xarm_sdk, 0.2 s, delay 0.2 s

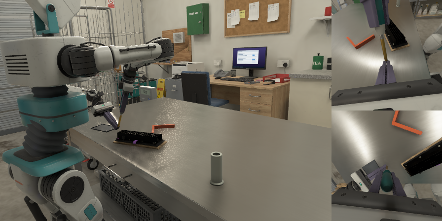R 446 33 154, 0 41 -91, -63 -71 -32, 30. L 448 98 37, 0 -74 -67, -100 1 0, 2. Base. Camera -490 -983 472, 77 59 -25, 59 -80 -6
right.set_servo_cartesian([445.8, 33.4, 154.1, -160.8, 14.8, -36.5])
right.set_gripper_position(201)
left.set_servo_cartesian([448.1, 97.7, 36.8, -179.7, -47.9, -90.6])
left.set_gripper_position(12)
base.move(0.0, 0.0, 0.0)

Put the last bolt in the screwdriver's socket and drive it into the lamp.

right.set_servo_cartesian([445.3, 33.6, 154.3, -161.2, 14.9, -36.5])
right.set_gripper_position(0)
left.set_servo_cartesian([449.0, 97.5, 37.4, -179.7, -47.9, -90.6])
left.set_gripper_position(78)
